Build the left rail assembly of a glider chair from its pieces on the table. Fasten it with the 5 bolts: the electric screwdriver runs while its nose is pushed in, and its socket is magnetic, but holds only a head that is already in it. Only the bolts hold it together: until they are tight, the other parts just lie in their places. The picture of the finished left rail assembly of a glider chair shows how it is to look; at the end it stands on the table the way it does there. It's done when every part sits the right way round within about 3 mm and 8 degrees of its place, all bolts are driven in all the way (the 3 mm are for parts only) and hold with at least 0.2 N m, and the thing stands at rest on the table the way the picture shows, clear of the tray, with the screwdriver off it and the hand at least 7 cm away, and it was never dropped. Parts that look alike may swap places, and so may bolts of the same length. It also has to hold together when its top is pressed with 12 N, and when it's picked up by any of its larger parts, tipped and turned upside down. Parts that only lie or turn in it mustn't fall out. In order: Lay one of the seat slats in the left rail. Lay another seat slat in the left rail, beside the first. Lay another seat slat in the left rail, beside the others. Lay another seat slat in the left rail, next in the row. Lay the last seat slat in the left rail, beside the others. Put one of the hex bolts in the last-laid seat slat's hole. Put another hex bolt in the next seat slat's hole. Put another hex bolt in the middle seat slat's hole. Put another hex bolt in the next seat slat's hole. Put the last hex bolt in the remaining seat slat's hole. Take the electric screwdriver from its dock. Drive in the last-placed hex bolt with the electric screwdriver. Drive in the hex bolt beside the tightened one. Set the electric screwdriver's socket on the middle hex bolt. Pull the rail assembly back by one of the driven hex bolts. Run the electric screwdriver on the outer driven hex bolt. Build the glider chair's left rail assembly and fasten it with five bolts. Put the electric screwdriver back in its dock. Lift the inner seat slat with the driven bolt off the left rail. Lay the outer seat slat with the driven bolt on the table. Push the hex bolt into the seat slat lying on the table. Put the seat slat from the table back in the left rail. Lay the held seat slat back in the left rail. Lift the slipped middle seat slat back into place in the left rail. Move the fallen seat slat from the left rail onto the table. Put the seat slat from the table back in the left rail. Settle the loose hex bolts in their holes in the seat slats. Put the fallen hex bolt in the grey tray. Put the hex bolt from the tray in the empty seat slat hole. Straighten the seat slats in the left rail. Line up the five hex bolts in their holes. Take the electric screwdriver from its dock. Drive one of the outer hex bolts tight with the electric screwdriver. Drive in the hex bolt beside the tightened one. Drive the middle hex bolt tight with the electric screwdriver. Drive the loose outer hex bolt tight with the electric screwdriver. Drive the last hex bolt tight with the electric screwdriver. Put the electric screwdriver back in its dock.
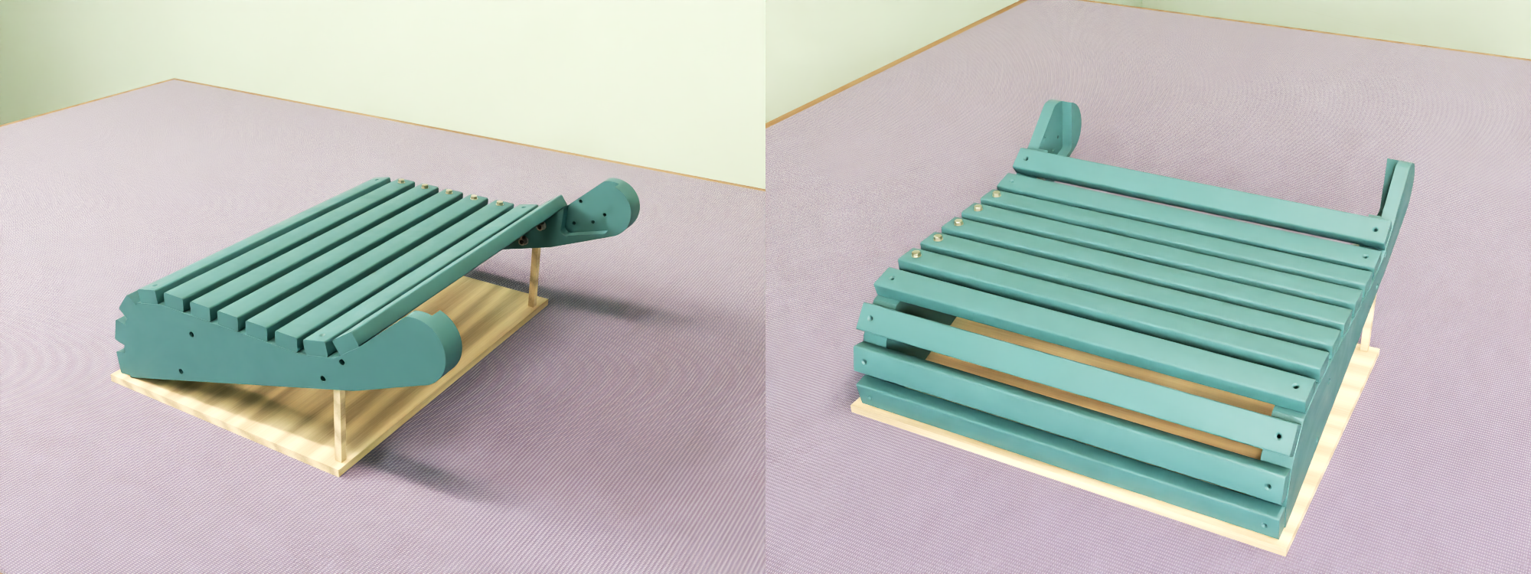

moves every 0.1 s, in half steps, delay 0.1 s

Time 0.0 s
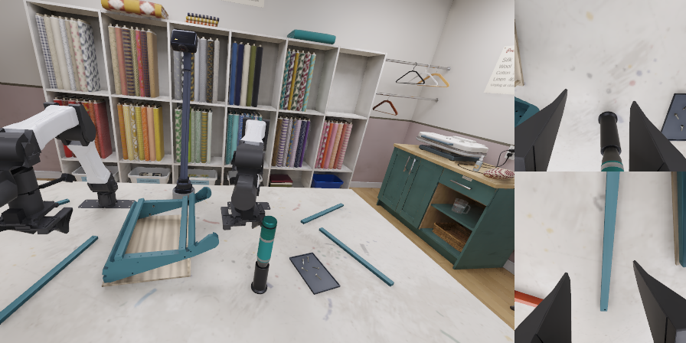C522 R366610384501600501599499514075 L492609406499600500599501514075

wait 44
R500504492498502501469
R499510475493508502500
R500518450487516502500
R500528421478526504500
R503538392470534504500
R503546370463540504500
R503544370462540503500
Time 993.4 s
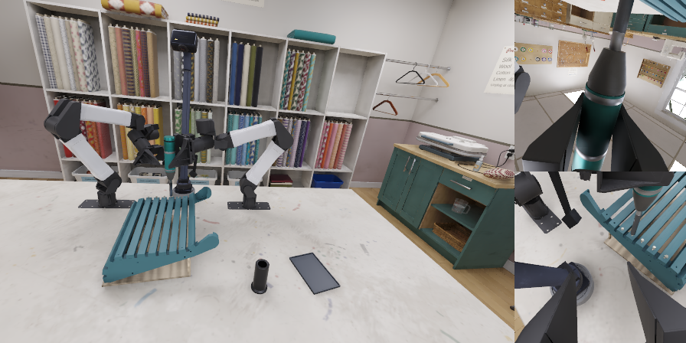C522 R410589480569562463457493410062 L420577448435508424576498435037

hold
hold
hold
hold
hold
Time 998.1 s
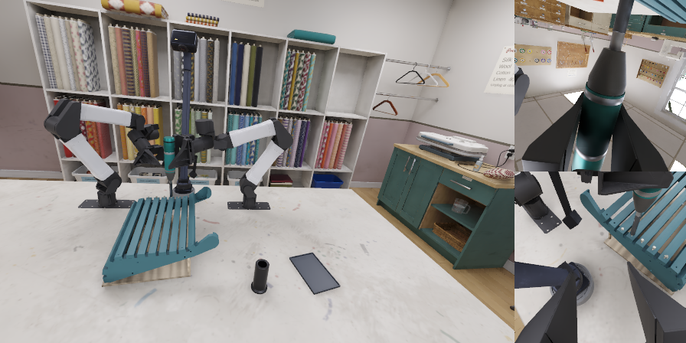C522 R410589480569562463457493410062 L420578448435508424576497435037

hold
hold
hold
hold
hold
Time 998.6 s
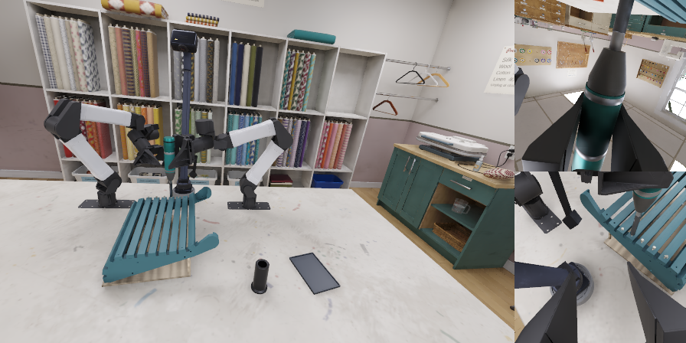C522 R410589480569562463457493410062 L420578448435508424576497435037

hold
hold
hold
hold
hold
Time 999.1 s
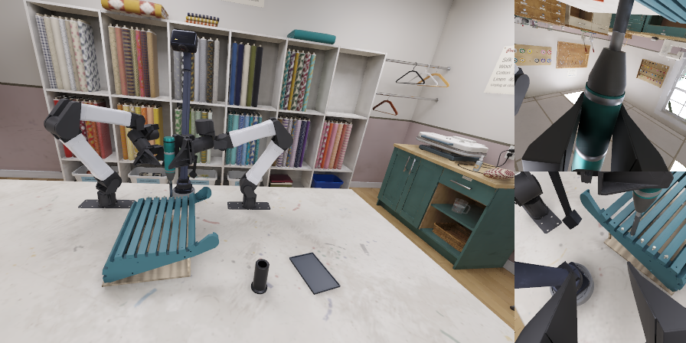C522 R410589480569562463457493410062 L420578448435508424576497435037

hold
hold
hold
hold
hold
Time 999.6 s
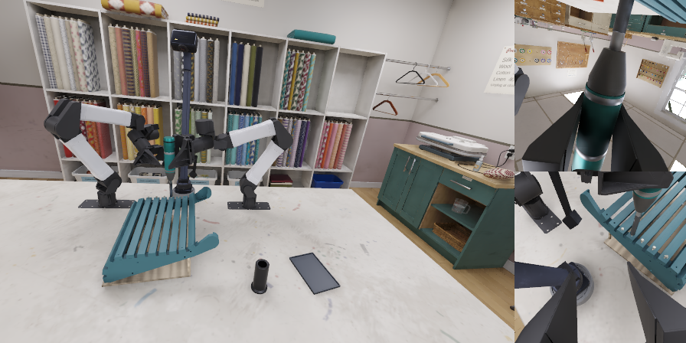C522 R410589480569562463457493410062 L420578448435508424576497435037

hold
hold
hold
hold
hold
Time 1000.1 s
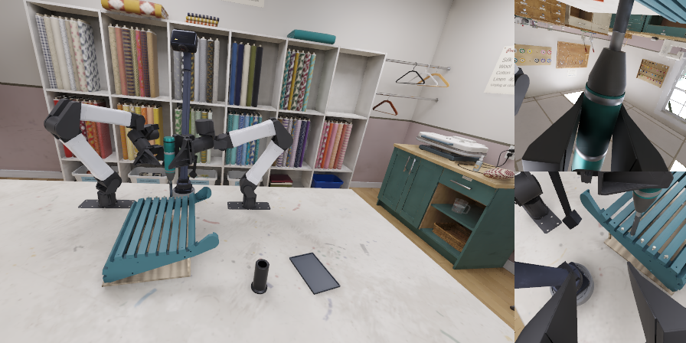C522 R410589480569562463457493410062 L420578448435508424576497435037

hold
hold
hold
hold
hold
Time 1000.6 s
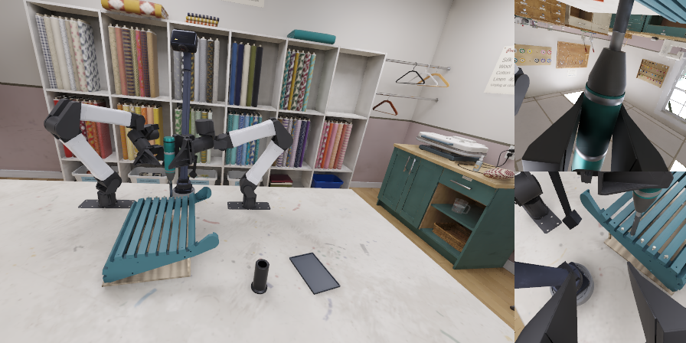C522 R410589480569562463457493410062 L420578448435508424576497435037

hold
hold
hold
hold
hold
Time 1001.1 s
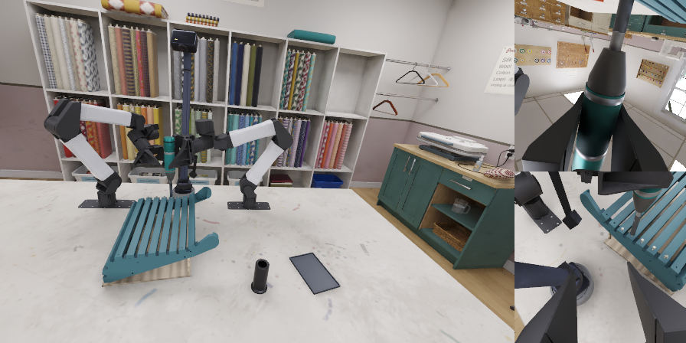C522 R410589480569562463457493410062 L420578448435508424576497435037

hold
hold
hold
hold
hold
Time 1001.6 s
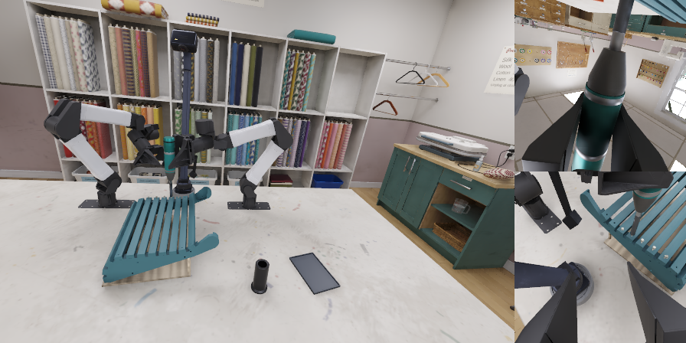C522 R410589480569562463457493410062 L420578448435508424576497435037

hold
hold
hold
hold
L492454498497500518500
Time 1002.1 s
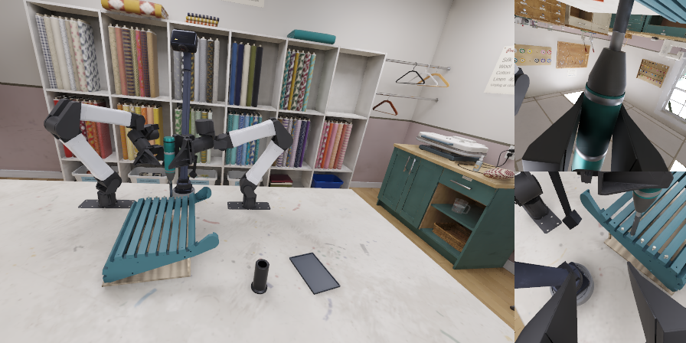C522 R410589480569562463457493410062 L420578448435508424576497435037

L494478498499500510500
L500510500501500496500
L512562503504502472500
L523604507507502454500
L526612505508502450500
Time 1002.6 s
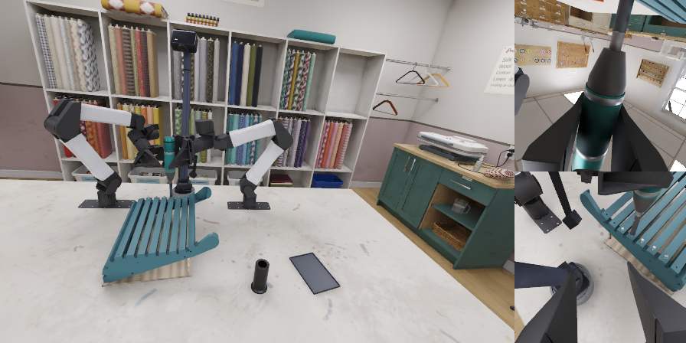C522 R410589480569562463457493410062 L420578448435508424576497435037

L527612506
hold
hold
hold
hold
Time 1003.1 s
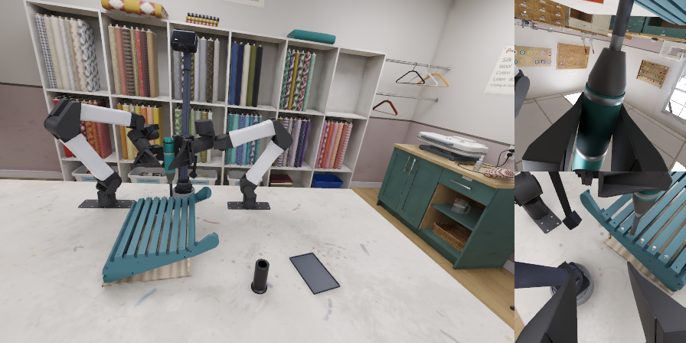C522 R410589480569562463457493410062 L420579448435510425576496435037

hold
hold
hold
hold
L527602506505502454500
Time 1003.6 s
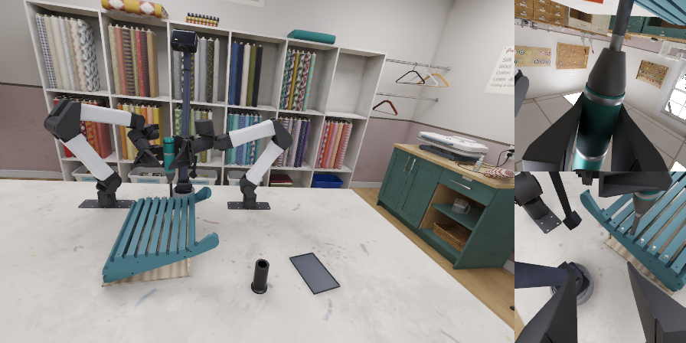C522 R410589480569562463457493410062 L420579448435510424576496435037

hold
hold
hold
hold
hold
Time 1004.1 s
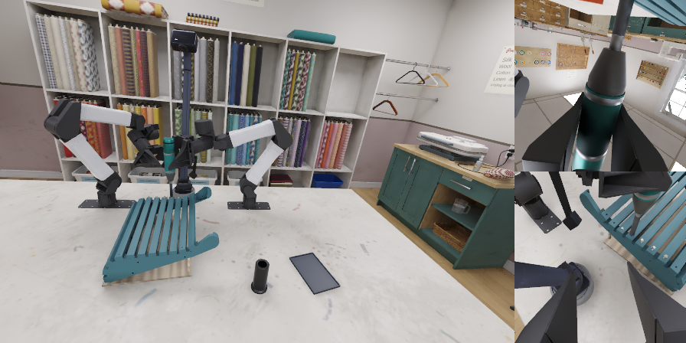C522 R410589480569562463457493410062 L420579448435510424576496435037

hold
hold
hold
hold
L527600506
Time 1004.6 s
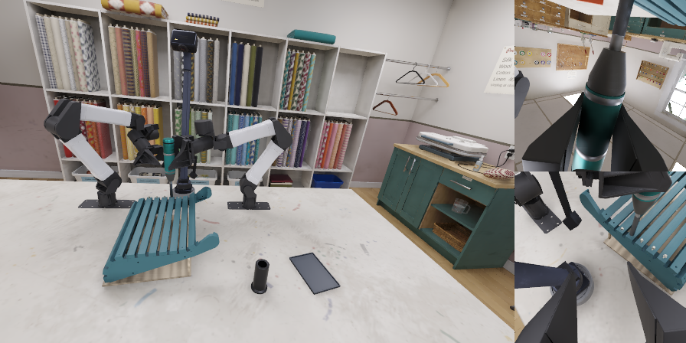C522 R410589480569562463457493410062 L420580448435510425575496435037

L527602508507502456500
hold
L527604506
L527604506
L526606505507502454500
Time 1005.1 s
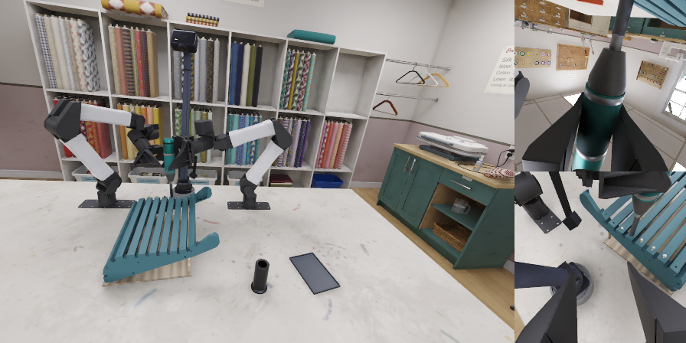C522 R410589480569562463457493410062 L420580448435511425575496434037

hold
L526606505
hold
L526604505
L526606505
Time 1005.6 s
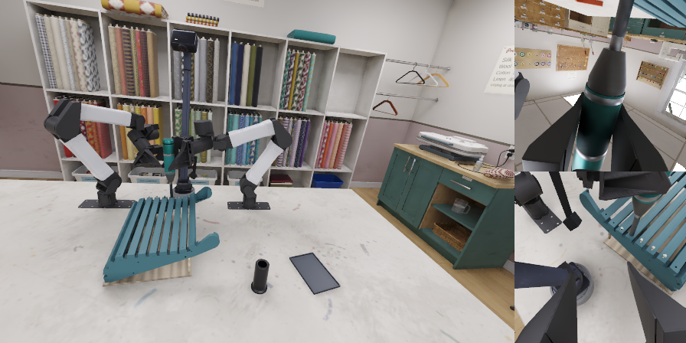C522 R410589480569562463457493410062 L420580448435511425575496435037

L524606505
L523606507
L523606507
L523606507
L523606507507502454500
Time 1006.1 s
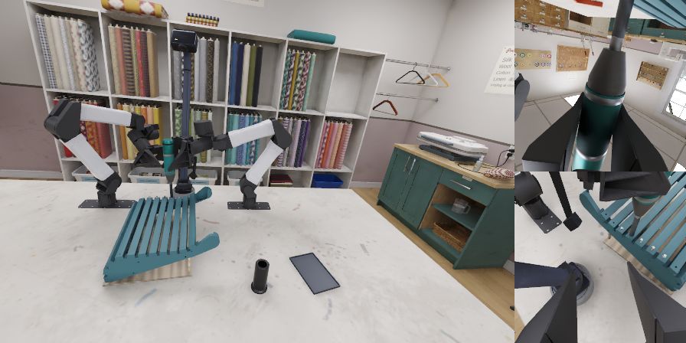C522 R410589480569562463457493410062 L420581448435511425575495435037

hold
L523606507
hold
L526608505
hold
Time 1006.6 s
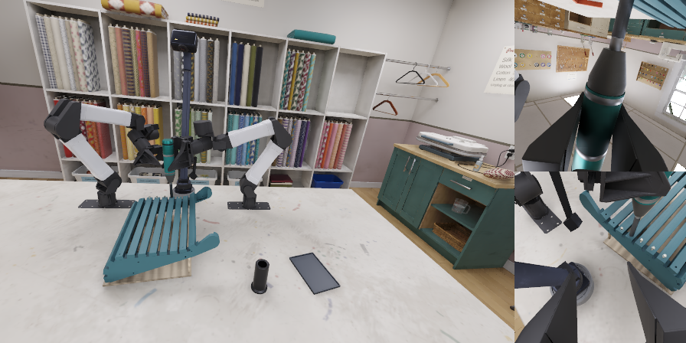C522 R410589480569562463457493410062 L419581448435512425575495435037

hold
hold
hold
hold
hold
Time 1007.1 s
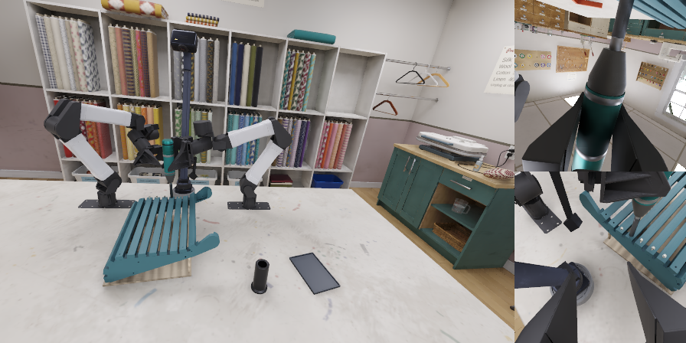C522 R410589480569562463457493410062 L419581448435512425576495435037

hold
hold
hold
hold
hold
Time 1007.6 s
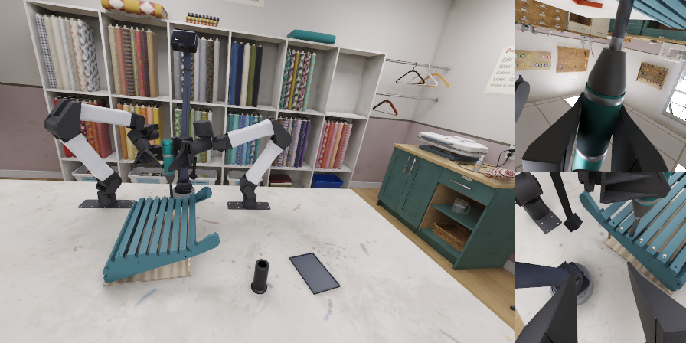C522 R410589480569562463457493410062 L419581448436512424576495435037

hold
hold
hold
hold
hold
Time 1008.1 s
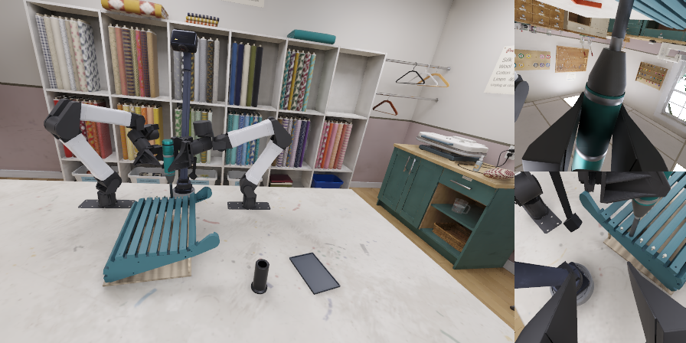C522 R410589480569562463457493410062 L419581448436512424576495435037

hold
hold
hold
hold
hold
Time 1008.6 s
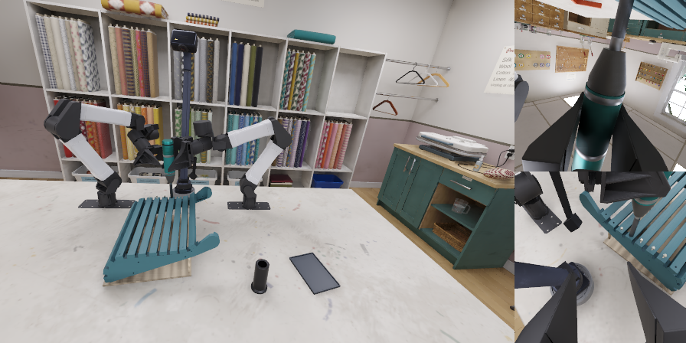C522 R410589480569562463457493410062 L419581448436512424576495435037

hold
hold
hold
hold
hold
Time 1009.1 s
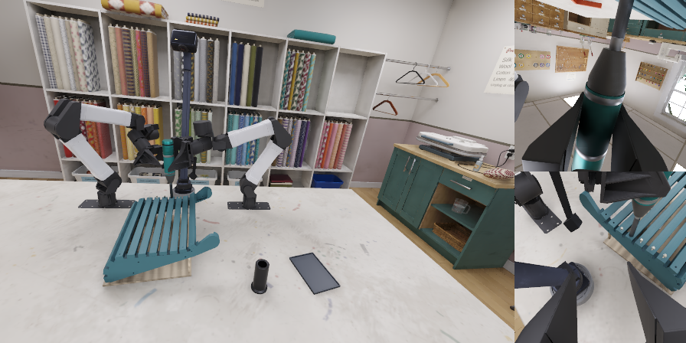C522 R410589480569562463457493410062 L419581448436512424576495435037

hold
hold
hold
hold
hold
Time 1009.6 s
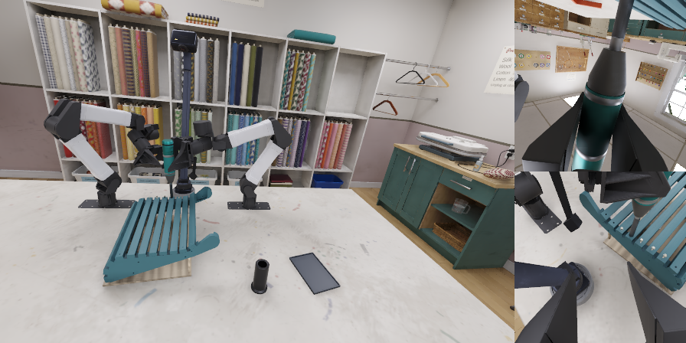C522 R410589480569562463457493410062 L419581448436512424576495435037

hold
hold
hold
hold
hold
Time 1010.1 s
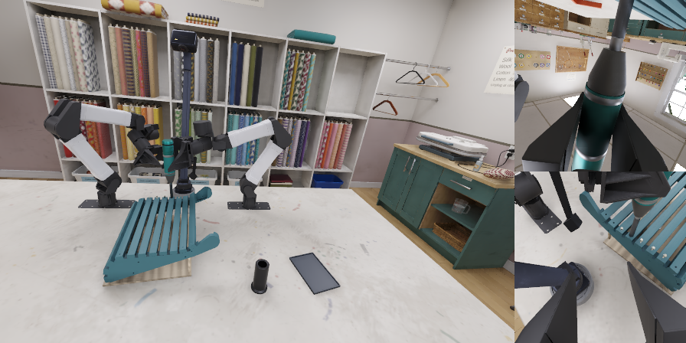C522 R410589480569562463457493410062 L419581448436512424576495435037

hold
hold
hold
hold
hold
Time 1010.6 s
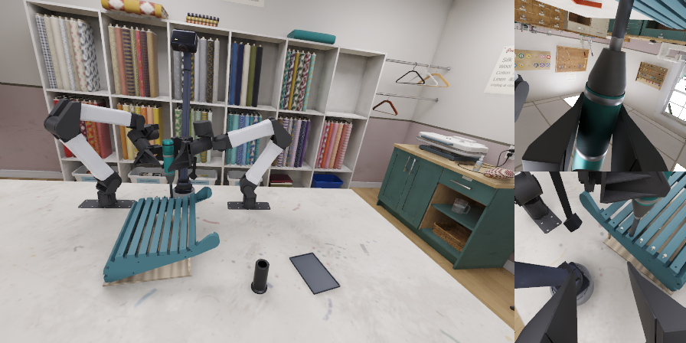C522 R410589480569562463457493410062 L419581448436512424576495435037

hold
hold
hold
hold
hold
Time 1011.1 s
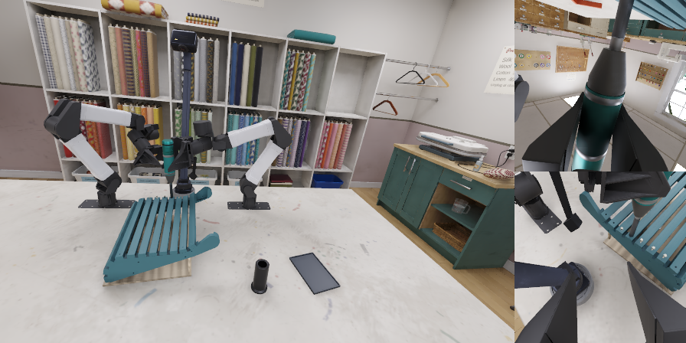C522 R410589480569562463457493410062 L419581448436512424576495435037

hold
hold
hold
hold
hold
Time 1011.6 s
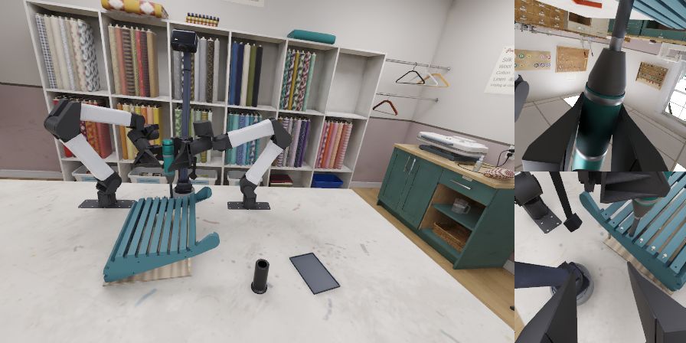C522 R410589480569562463457493410062 L419581448436512424576495435037

hold
hold
hold
hold
hold
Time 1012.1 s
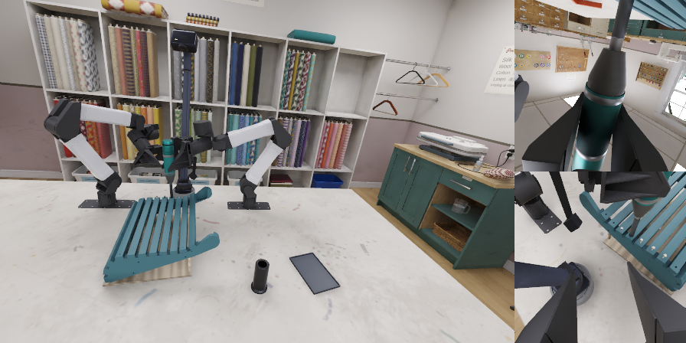C522 R410589480569562463457493410062 L419581448436512424576495435037

hold
hold
hold
hold
hold
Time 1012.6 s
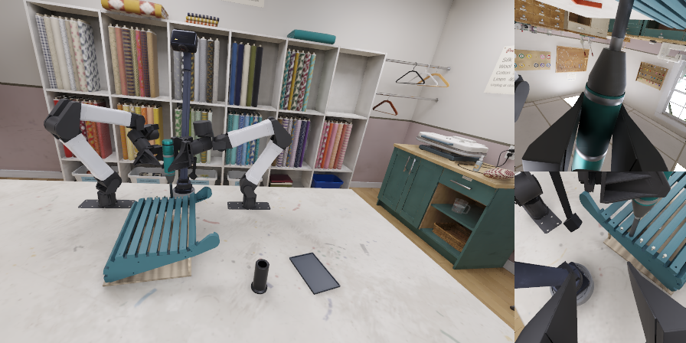C522 R410589480569562463457493410062 L419581448436512424576495435037

hold
hold
hold
hold
hold
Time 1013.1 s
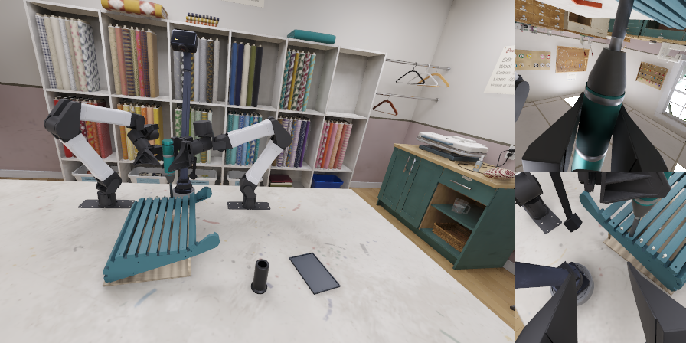C522 R410589480569562463457493410062 L419581448436512424576495435037

hold
hold
L523604507
L520582504504502464500
L513548500502500478500
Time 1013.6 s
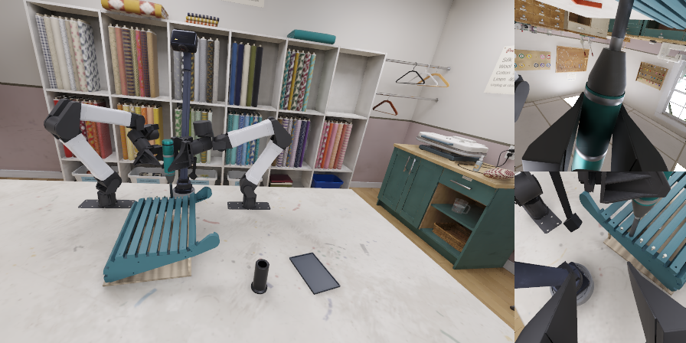C522 R410589480569562463457493410062 L419581448436512424576495435037

L509520497499500489500
L505496497498500499500
L501472496495500509500
L497450497495498517500
L493422494494498527500
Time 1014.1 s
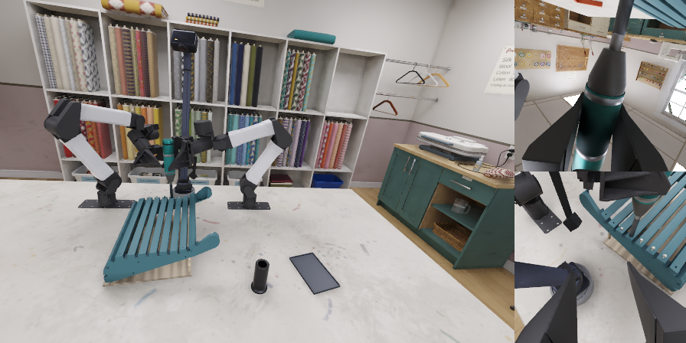C522 R410589480569562463457493410062 L420580448436511424576496435037

L490394493491498539500
L490386493491498543500
L490386493
L489396495493498540500
L489412495494498536500
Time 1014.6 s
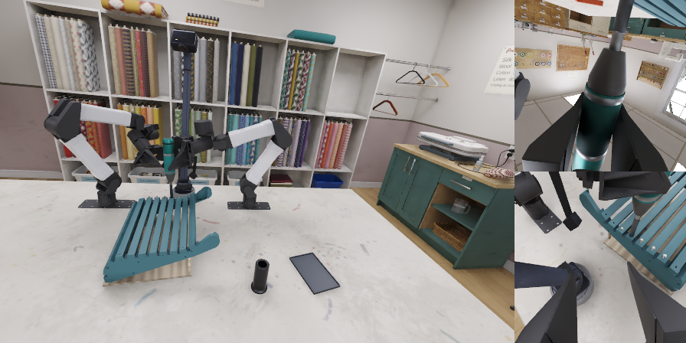C522 R410589480569562463457493410062 L420579448436510424576496435037

L488418497494498534500
hold
hold
hold
L489418495494498534500
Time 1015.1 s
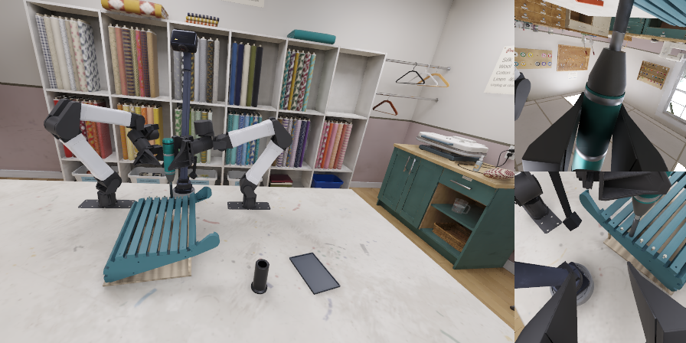C522 R410589480569562463457493410062 L420579448436510424576496435037

hold
hold
hold
hold
hold
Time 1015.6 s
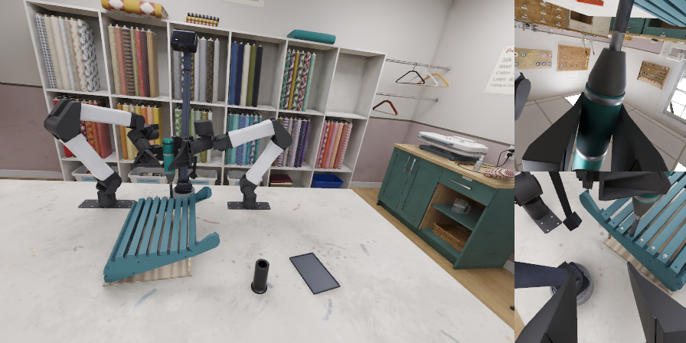C522 R410589480569562463457493410062 L420579448436510424576496435037

hold
hold
hold
hold
hold
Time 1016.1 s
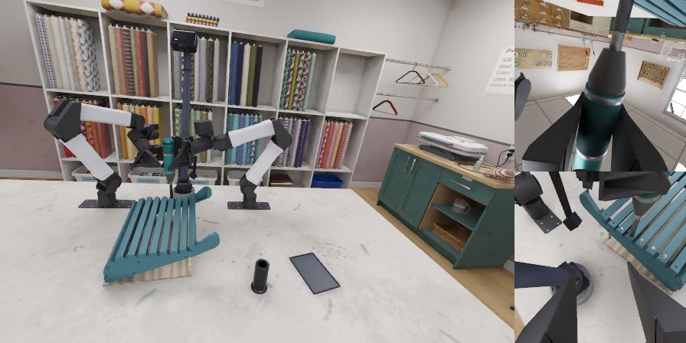C522 R410589480569562463457493410062 L420579448436510424576496435037

hold
hold
hold
hold
hold
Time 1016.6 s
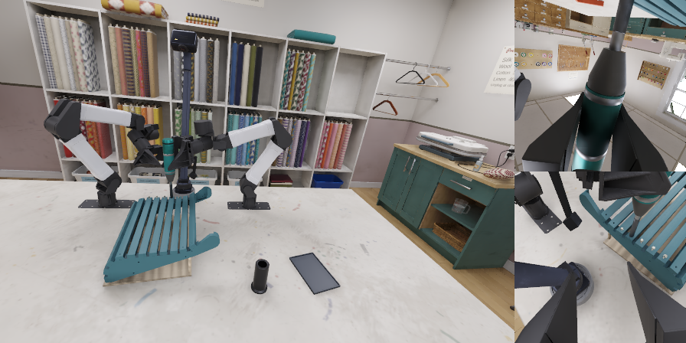C522 R410589480569562463457493410062 L420579448435510424576496435037

hold
hold
hold
hold
hold
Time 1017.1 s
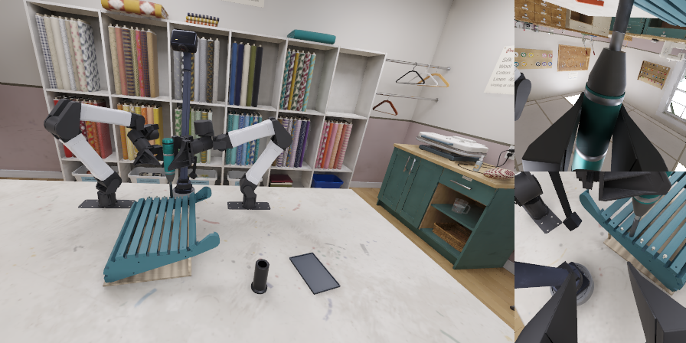C522 R410589480569562463457493410062 L420579448435510424576496435037

hold
hold
hold
hold
hold
